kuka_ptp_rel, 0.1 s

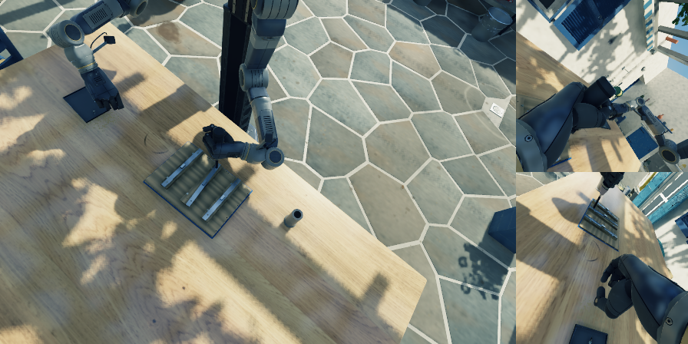R joints 52 28 -68 86 60 -80 -66, 432 -117 94, 0 0 -100, 14 99 0, 2, tips 18 35 107, 19 59 108, 6 44 74, -10 40 66, -21 39 60. L joints 52 -1 2 76 92 -114 -19, 329 215 202, -9 -99 5, -99 8 -15, 0, tips 36 -63 103, 20 -35 72, 6 -34 71, -9 -29 67, -21 -28 66. Torso joints 660. Base. Camera 662 555 907, -42 -15 -89, -63 76 17

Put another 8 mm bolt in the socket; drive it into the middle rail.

R: GRIP(1.4)
